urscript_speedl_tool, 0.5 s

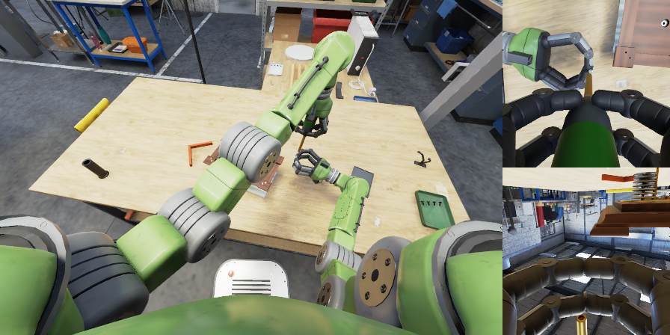R 184 601 444, -82 0 57, -57 0 -82, 0, tips 18 -7 130, 18 5 129, -18 6 131, -18 -8 130. L 195 452 444, 2 100 -1, -92 2 40, 6, tips 19 11 129, 18 -11 130, -18 -7 129, -18 10 129. Base. Camera 755, 0 84 54, 100 0 0

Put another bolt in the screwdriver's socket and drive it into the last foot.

speedl(in_tool([0.000, 0.000, 0.000, 0.00, 0.00, 0.00]), a=5) # right
rq_move(254) # right
set_thumb([0.000, 0.000, 0.000]) # right
set_index([0.000, 0.000, 0.000]) # right
set_middle([0.000, 0.000, 0.000]) # right
set_ring([0.000, 0.000, 0.000]) # right
speedl(in_tool([0.008, 0.006, 0.010, 0.00, 0.01, 0.57]), a=5) # left
rq_move(255) # left
set_thumb([0.000, 0.000, 0.000]) # left
set_index([0.000, 0.000, 0.000]) # left
set_middle([0.000, 0.000, 0.000]) # left
set_ring([0.000, 0.000, 0.000]) # left
set_base([0.000, 0.000, 0.000])
